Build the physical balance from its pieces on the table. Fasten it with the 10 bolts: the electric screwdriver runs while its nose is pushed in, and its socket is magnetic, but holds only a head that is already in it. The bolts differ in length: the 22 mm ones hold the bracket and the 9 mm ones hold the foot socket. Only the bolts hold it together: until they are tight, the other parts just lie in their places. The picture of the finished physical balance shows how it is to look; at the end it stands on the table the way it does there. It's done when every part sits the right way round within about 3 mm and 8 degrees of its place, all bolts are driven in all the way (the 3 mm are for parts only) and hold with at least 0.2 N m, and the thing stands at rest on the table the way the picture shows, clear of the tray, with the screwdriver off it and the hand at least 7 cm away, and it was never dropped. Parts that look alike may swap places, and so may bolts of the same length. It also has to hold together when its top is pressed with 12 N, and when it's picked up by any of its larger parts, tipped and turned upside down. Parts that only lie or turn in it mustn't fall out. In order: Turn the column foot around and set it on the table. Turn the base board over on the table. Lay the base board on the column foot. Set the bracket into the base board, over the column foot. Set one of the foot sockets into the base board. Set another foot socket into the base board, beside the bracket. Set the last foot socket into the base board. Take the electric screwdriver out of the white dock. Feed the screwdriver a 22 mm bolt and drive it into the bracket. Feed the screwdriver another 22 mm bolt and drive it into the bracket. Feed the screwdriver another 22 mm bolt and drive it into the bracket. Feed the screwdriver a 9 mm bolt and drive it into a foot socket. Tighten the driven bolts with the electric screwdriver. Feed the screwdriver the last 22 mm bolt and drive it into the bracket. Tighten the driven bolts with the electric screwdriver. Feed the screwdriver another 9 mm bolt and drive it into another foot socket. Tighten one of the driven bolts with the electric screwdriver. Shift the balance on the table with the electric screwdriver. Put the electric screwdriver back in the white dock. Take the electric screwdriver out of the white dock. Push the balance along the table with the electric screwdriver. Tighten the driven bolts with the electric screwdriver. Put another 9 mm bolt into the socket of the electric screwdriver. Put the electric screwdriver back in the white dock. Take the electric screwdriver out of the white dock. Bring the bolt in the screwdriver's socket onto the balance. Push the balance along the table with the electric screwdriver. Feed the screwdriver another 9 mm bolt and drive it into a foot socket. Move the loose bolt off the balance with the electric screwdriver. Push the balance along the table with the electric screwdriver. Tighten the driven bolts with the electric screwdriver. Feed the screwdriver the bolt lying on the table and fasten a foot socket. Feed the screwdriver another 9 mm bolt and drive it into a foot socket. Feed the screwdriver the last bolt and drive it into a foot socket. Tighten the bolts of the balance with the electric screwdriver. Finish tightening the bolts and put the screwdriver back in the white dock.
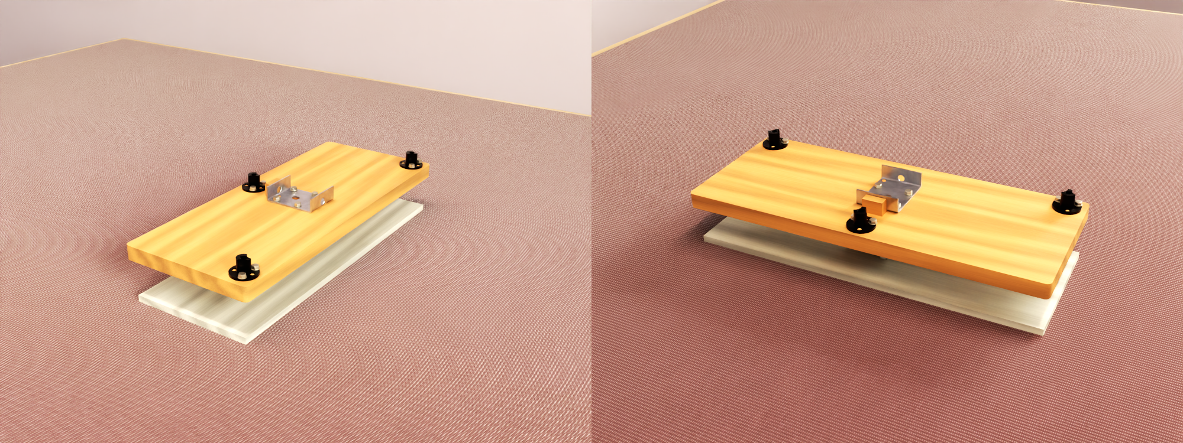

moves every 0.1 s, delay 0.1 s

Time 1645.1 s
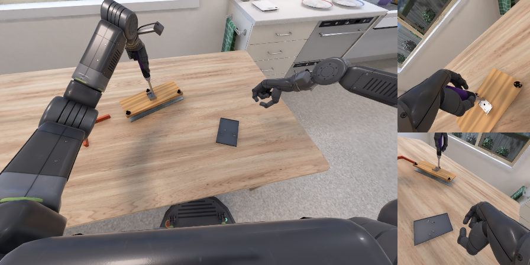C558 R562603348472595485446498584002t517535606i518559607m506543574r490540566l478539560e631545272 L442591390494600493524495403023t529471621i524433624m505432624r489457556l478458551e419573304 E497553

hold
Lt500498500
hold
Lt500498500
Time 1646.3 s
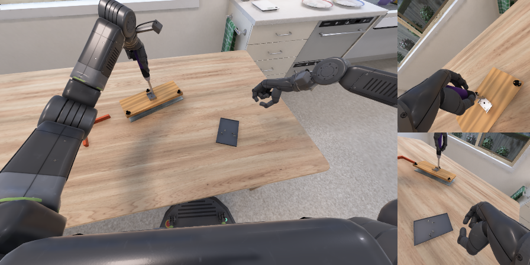C558 R562603348472595485446498584002t517535606i518559607m506543574r490540566l478539560e631545271 L441591389496599491524492403020t530468621i524433624m505432624r490457556l478458551e419573304 E497553

L499500499t499498499i500501500
L500501499
L500502499r500500499
L500503499
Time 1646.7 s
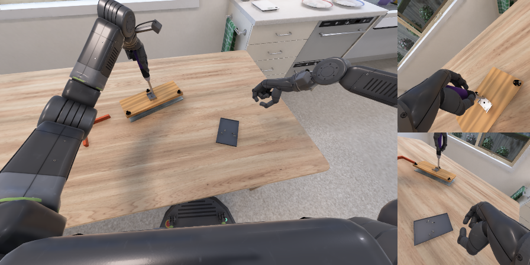C558 R562603348472595485446498584002t517535606i518559607m506543574r490540566l478539560e631545271 L441591389496599491524492403020t530468621i524433624m505432624r490457556l478458551e419573304 E497553

Lt498498499r499500500
hold
hold
hold
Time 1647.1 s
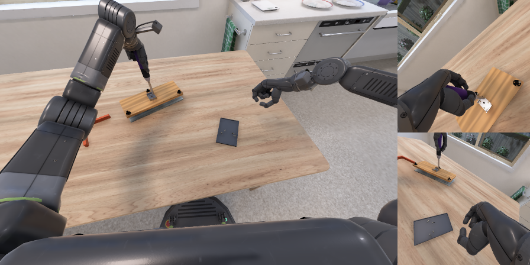C558 R562603348472595485446498584002t517535606i518559607m506543574r490540566l478539560e631545271 L442591389496599491524492403020t529468620i524434624m505432624r489457556l478458551e419573304 E497553

Lt499498500
hold
L499501499
Lr501501499
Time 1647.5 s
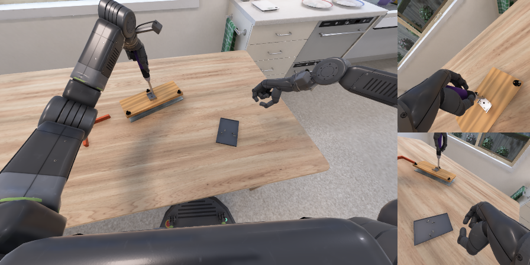C558 R562603348472595485446498584002t517535606i518559607m506543574r490540566l478539560e631545272 L442591389496599491524492403020t529468621i524434624m505432624r489457556l478458551e419573304 E497553

hold
L499501498
Lr500500499
Lt486507503i499501501m501502501r501502510l501503509
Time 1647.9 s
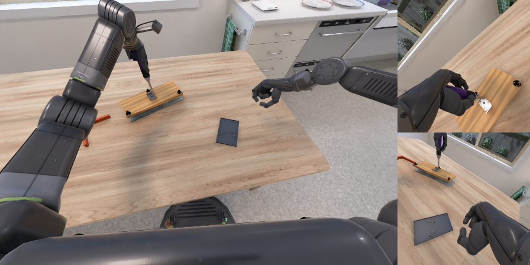C558 R562603348472595485446498584002t517535606i518559607m506543574r490540566l478539560e631545271 L442591389496599491524492403020t529468621i524434624m505432624r489458556l478458551e419573304 E497553

L499501498t486508503
Lt488507503i499503501m501503501
Lt496499500i499500500m501500500
L500502498t502486497i499504498m500504498r500499500l500499498
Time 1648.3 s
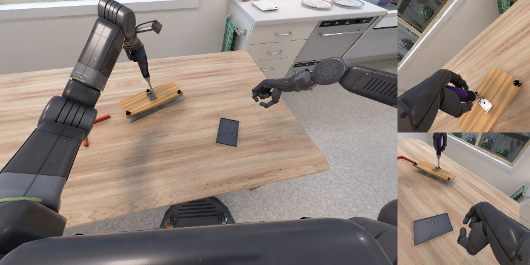C558 R562603348472595485446498584002t517535606i518559607m506543574r490540566l478539560e631545271 L442591389496599491524492403028t517477624i524434626m506433625r490460564l479461560e419573304 E497553

Lt504476493i499508497m499508496r500500497l501500497
Lt505475492i499511497m499510496r500500497l501500497
Lr500500497l501500497
L499501499r500500497
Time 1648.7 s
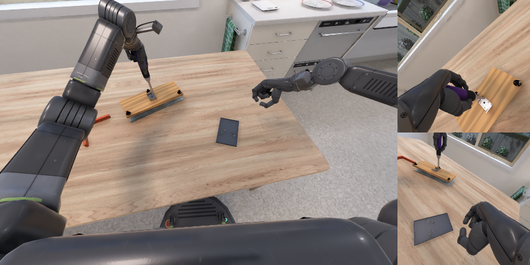C558 R562603348472595485446498584002t517535606i518559607m506543574r490540566l478539560e631545271 L442591388496599491524492403023t519472624i524435625m506434624r490460563l479461557e419573304 E497553

Ll500500498e509509500
Lt504478493r500500497l500500498
L498502497501500498500l500500498
L494501496502500496500t504477492r500499497l500499498
